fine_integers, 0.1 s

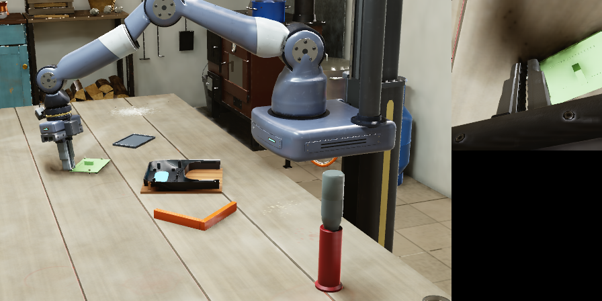R 653 -126 21, -10 15 -98, -73 -68 -3, 6. Base. Camera 882 1631 604, -34 -89 -30, -94 35 -1
65330,-12566,2127,-27815,11995,2314,604,0,0,0

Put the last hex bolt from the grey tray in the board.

65311,-12566,2115,-27816,11993,2322,2004,-5,4,0
